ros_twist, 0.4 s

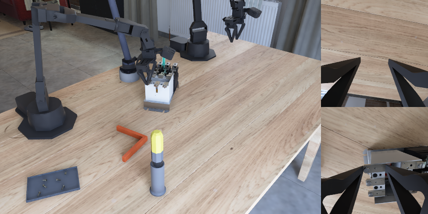R 258 -113 123, 3 8 -100, -48 87 5, 39. L 349 364 192, 13 -2 -99, -11 99 -3, 52. Camera 1019 -832 664, -59 60 -54, 72 69 -1

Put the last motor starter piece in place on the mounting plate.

right_twist: {linear: {x: 0.003, y: 0.002, z: -0.007}, angular: {x: 0.00, y: 0.00, z: 0.00}}
right_gripper: {position: 0.029}
left_twist: {linear: {x: 0.000, y: 0.000, z: 0.000}, angular: {x: 0.00, y: 0.00, z: 0.00}}
left_gripper: {position: 0.052}
